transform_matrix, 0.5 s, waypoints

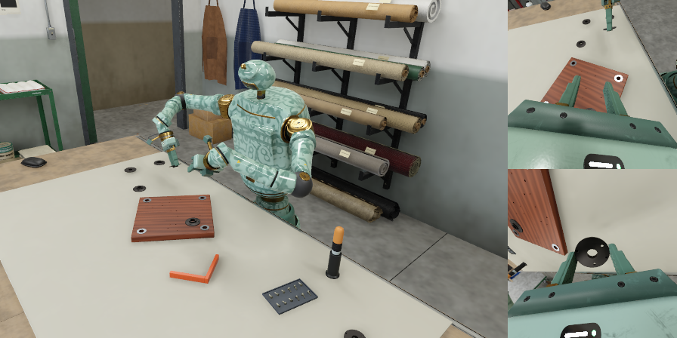R 413 -260 111, -1 47 -88, -24 -86 -45, 59. L 514 84 234, -1 -82 -58, -92 23 -31, 43. Base. Camera 1249 1229 863, -61 -67 -42, -75 66 4
right matrix: 0.971 -0.239 -0.007 0.413 -0.208 -0.859 0.468 -0.260 -0.118 -0.453 -0.884 0.111; gripper: 0.059
left matrix: -0.385 -0.923 -0.010 0.514 -0.528 0.229 -0.818 0.084 0.757 -0.309 -0.576 0.234; gripper: 0.043
base: 0.000 0.000 0.000

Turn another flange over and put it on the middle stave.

right matrix: 0.884 -0.467 -0.002 0.437 -0.254 -0.486 0.836 -0.140 -0.392 -0.739 -0.548 0.152; gripper: 0.049
left matrix: 0.215 -0.977 -0.001 0.459 -0.046 -0.010 -0.999 0.061 0.975 0.215 -0.047 0.200; gripper: 0.046
